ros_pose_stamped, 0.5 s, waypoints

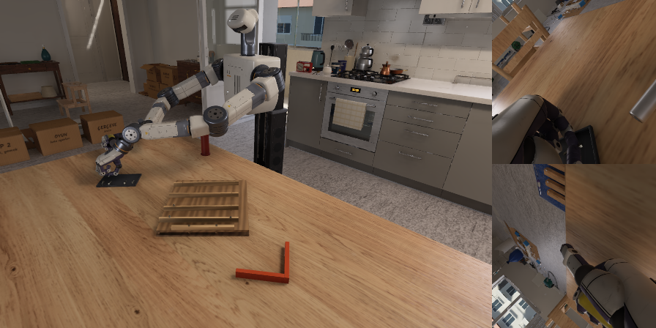R 763 -178 104, 90 -20 39, 33 -28 -90, 0, tips 68 94 79, 22 46 86, 5 43 82, -11 41 79, -29 46 76. L 786 81 7, 8 -3 -100, -94 32 -9, 0, tips 18 -41 106, 19 -53 108, 7 -43 68, -10 -41 60, -21 -40 54. Base. Camera 917 1240 564, -52 -74 -43, -82 57 1
right_pose: {position: {x: 0.7630, y: -0.1777, z: 0.1041}, orientation: {x: -0.385, y: 0.394, z: -0.700, w: 0.455}}
right_gripper: {position: 0.0000}
right_thumb: {thumb_x: 0.0680, thumb_y: 0.0936, thumb_z: 0.0795}
right_index: {index_x: 0.0216, index_y: 0.0462, index_z: 0.0858}
right_middle: {middle_x: 0.0048, middle_y: 0.0427, middle_z: 0.0824}
right_ring: {ring_x: -0.0111, ring_y: 0.0405, ring_z: 0.0793}
right_little: {little_x: -0.0287, little_y: 0.0457, little_z: 0.0758}
left_pose: {position: {x: 0.7864, y: 0.0811, z: 0.0073}, orientation: {x: -0.583, y: 0.811, z: -0.037, w: 0.023}}
left_gripper: {position: 0.0000}
left_thumb: {thumb_x: 0.0177, thumb_y: -0.0407, thumb_z: 0.1059}
left_index: {index_x: 0.0193, index_y: -0.0531, index_z: 0.1079}
left_middle: {middle_x: 0.0068, middle_y: -0.0434, middle_z: 0.0675}
left_ring: {ring_x: -0.0096, ring_y: -0.0410, ring_z: 0.0600}
left_little: {little_x: -0.0211, little_y: -0.0402, little_z: 0.0544}
base: {forward: 0.0000, left: 0.0000, turn_left: 0.000}

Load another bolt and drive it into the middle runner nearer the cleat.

right_pose: {position: {x: 0.7634, y: -0.1773, z: 0.1046}, orientation: {x: -0.388, y: 0.394, z: -0.696, w: 0.458}}
right_thumb: {thumb_x: 0.0652, thumb_y: 0.0947, thumb_z: 0.0808}
right_index: {index_x: 0.0216, index_y: 0.0446, index_z: 0.0813}
right_middle: {middle_x: 0.0049, middle_y: 0.0427, middle_z: 0.0774}
right_ring: {ring_x: -0.0112, ring_y: 0.0415, ring_z: 0.0743}
right_little: {little_x: -0.0288, little_y: 0.0452, little_z: 0.0740}
left_pose: {position: {x: 0.7334, y: 0.0632, z: 0.0541}, orientation: {x: -0.654, y: 0.725, z: -0.200, w: 0.081}}
left_gripper: {position: 0.0001}
left_thumb: {thumb_x: 0.0188, thumb_y: -0.0468, thumb_z: 0.1029}
left_index: {index_x: 0.0204, index_y: -0.0471, index_z: 0.1049}
left_middle: {middle_x: 0.0068, middle_y: -0.0443, middle_z: 0.0632}
left_ring: {ring_x: -0.0102, ring_y: -0.0424, ring_z: 0.0576}
left_little: {little_x: -0.0212, little_y: -0.0412, little_z: 0.0522}
base: {forward: 0.0000, left: 0.0005, turn_left: 0.001}
